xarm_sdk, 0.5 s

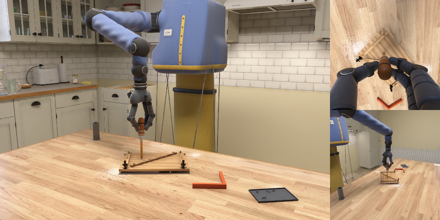R 754 172 185, -2 0 -100, -97 23 2, 19, tips 0 -25 175, 15 18 177, -15 14 176. Base. Camera 1844 991 523, -83 -52 -19, -53 85 0
arm.set_servo_cartesian([754.4, 172.3, 185.3, 178.8, -0.1, -103.3])
arm.set_gripper_position(104)
arm.move_thumb(0.0, -24.9, 174.9)
arm.move_index(15.2, 18.0, 176.9)
arm.move_middle(-15.2, 14.4, 176.0)
base.move(0.0, 0.0, 0.0)

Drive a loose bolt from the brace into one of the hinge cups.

arm.set_servo_cartesian([750.2, 172.2, 182.7, 178.5, -0.2, -103.3])
arm.set_gripper_position(21)
arm.move_thumb(0.0, -5.2, 167.3)
arm.move_index(15.2, 0.0, 169.5)
arm.move_middle(-15.2, 0.8, 170.6)
base.move(-0.1, 0.0, 0.0)
